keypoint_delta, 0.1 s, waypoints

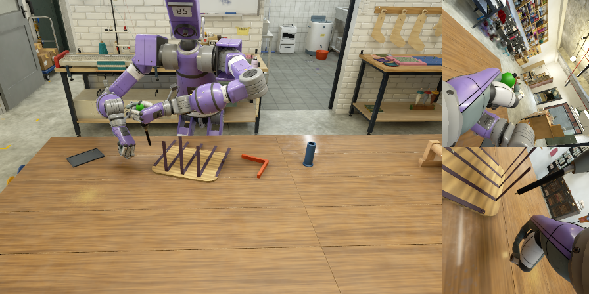R -403 712 1114, -25 95 -17, 76 9 -64, 0, tips 18 40 106, 20 50 108, 7 44 64, -10 43 57. L -356 474 1108, -96 -9 27, 29 -24 93, 0, tips 35 -65 102, 20 -39 66, 5 -38 66, -9 -36 60. Base. Camera 1547, 1 50 86, 100 -2 0

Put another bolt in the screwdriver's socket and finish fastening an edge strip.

R501499498531510525526508520t500502498i501497498m500500501r500500500 L505523536512510530507504530t500499499i501492491m500492493r499491494 B500500500
